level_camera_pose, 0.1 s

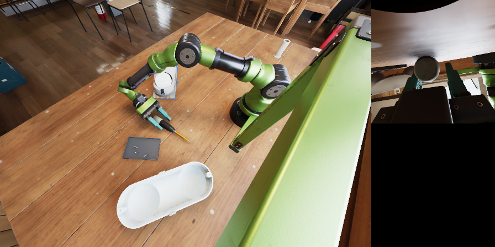R -98 497 269, 71 47 -52, 59 0 81, 50. Camera 527, 0 88 47, 100 0 0
R475624317571547448559500581050

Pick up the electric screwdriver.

R477627316571547448559500581050
